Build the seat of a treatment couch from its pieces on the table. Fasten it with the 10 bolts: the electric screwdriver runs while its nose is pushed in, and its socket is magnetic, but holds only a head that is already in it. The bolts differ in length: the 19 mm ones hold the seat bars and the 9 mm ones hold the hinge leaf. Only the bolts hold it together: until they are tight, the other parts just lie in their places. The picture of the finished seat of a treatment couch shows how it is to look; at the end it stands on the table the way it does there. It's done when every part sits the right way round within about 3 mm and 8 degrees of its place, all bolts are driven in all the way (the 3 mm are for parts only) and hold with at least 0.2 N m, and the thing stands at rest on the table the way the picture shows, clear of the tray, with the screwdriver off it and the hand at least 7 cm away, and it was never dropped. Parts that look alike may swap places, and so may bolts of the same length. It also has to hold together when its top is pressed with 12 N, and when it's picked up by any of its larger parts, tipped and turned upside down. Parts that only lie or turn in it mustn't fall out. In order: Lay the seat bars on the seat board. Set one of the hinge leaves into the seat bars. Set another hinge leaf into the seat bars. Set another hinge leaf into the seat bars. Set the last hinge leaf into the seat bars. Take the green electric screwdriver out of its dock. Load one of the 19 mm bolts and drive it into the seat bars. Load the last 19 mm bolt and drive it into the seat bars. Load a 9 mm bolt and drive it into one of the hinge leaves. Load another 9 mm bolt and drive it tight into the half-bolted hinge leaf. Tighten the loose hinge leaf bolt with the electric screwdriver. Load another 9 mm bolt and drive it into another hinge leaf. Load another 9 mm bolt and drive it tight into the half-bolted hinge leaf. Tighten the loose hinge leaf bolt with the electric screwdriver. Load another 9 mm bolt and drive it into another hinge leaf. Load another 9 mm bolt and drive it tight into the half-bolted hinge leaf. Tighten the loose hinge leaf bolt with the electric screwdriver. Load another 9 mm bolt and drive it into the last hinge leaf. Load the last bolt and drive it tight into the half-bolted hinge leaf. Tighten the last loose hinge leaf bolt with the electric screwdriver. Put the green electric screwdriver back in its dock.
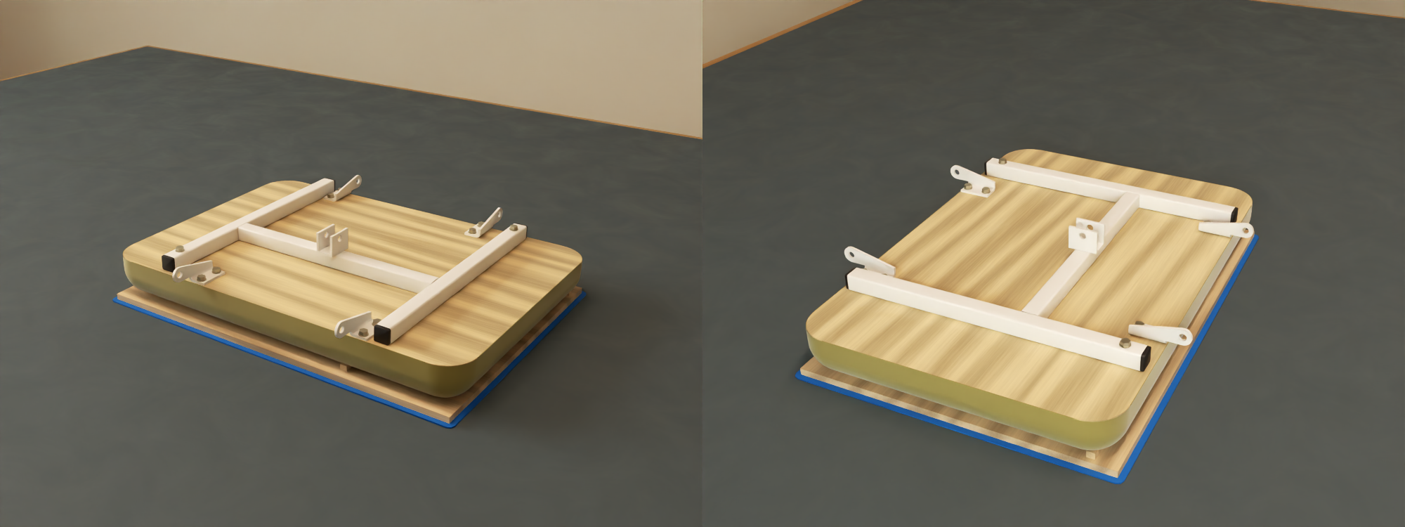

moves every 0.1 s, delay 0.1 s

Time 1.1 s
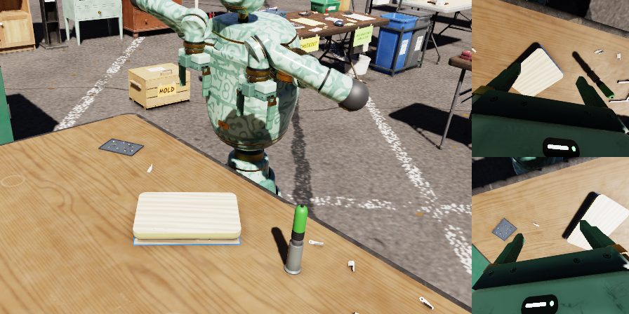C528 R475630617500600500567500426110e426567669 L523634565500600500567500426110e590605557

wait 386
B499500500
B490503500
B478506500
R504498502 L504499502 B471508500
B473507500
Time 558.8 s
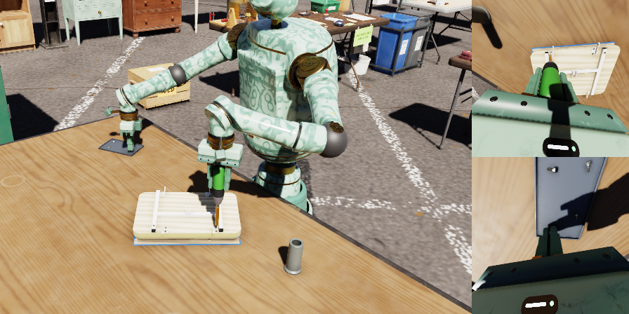C528 R412707652500600501502499600003e450650713 L500665520500600500403500523034e571625521

R501502500
hold
R500501500499500500507
hold
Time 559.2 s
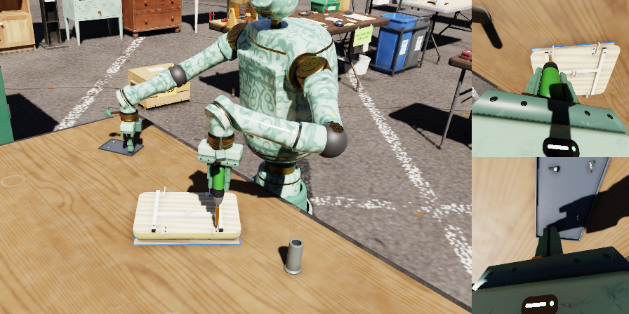C528 R412708652500600501501499600003e451650713 L500665520500600500403500523034e571625521

R500500501500500500500
hold
hold
R501496500500498500500
R501491501500495500504
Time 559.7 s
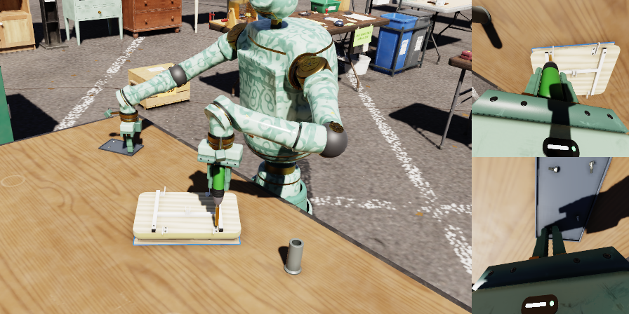C528 R412708652500600500501500600009e451650713 L500665520500600500403500523034e571625521

R500491502501487500500
R499494503502476500500
R500497503502465499500
R500498504503458499500
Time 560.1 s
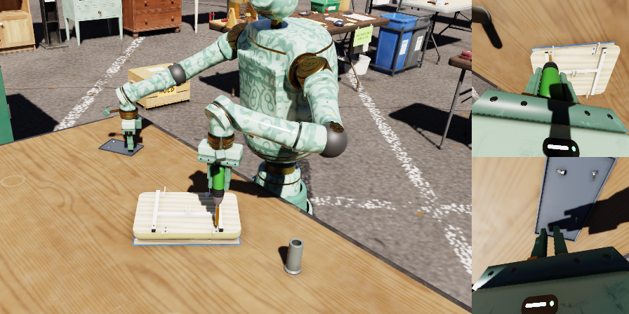C528 R412705653500600502482498598013e450649714 L500665520500600500403500523034e571625521

R500498505503456499500
R499498505503455498500
R499499505503455497500
R500499504503456497500
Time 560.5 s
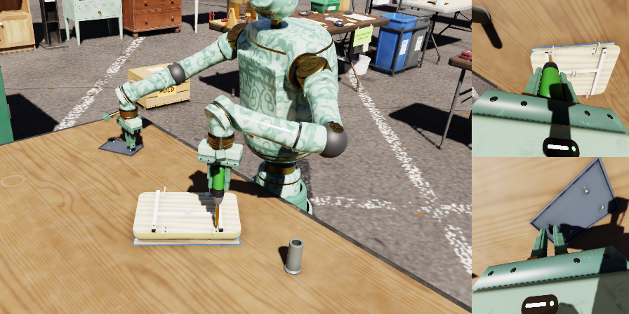C528 R412705654500600506428496569013e450648713 L500665520500600500403500523034e571625521

R500499503502461497500
R500499503502466497500
R500499503502474497500
R500499502501482498500
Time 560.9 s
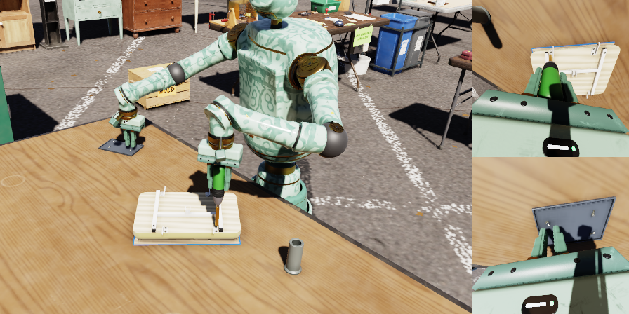C528 R412705655500600510402498518013e449648712 L500665520500600500403500523034e571625521

R500500501500490499500
hold
hold
hold
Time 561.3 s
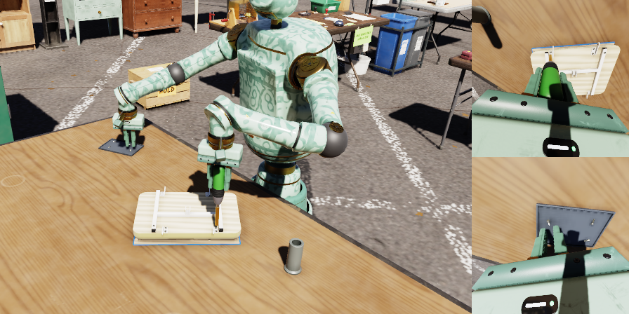C528 R412705656501599511400500501013e449648712 L500665520500600500403500523034e571625521

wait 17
R501500500500500500497
R501502500500500500507
R501504500
R500505500501500501500
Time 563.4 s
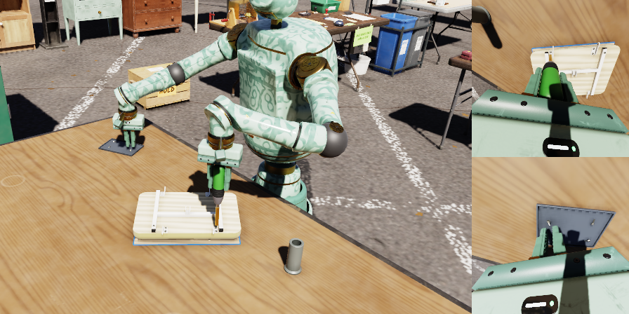C528 R412705656501599511400500501010e449648712 L500665520500600500403500523033e571625521

R500505499
R501504500
R501504501
R500503501
